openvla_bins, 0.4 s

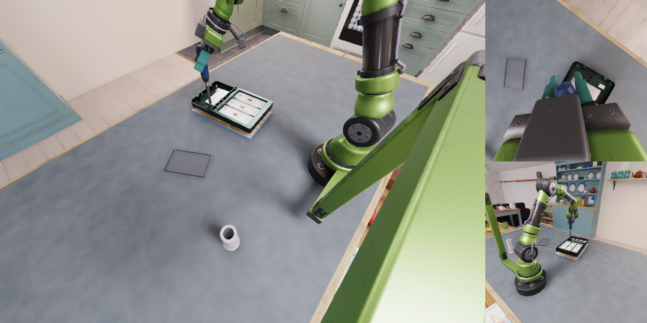R -146 -331 583, -55 47 69, -10 -85 51, 33. Camera 533, 0 -55 -84

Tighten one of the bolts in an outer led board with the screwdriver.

168 136 109 128 126 125 0
